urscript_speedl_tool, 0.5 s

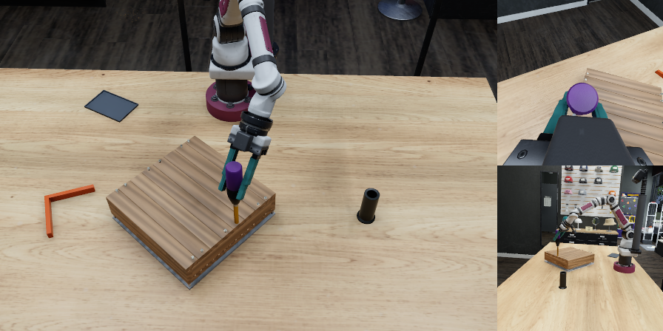R -46 851 698, -33 79 -52, -84 0 54, 36. Camera 1080, -1 74 67, 100 1 0

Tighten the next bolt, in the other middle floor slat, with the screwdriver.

speedl(in_tool([0.072, 0.013, 0.010, 0.00, 0.00, 0.00]), a=5)
rq_move(252)
